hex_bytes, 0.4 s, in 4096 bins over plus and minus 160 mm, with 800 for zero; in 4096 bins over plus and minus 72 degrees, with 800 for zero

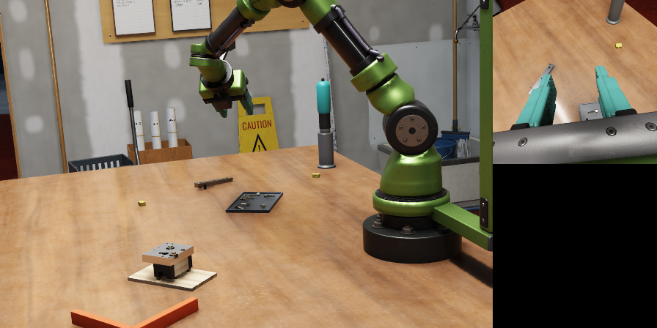R -38 249 1704, 24 62 75, 97 -7 -24, 50. Camera 455, -1 22 98, 100 7 0

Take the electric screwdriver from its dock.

9C69B7B727D47CF856773
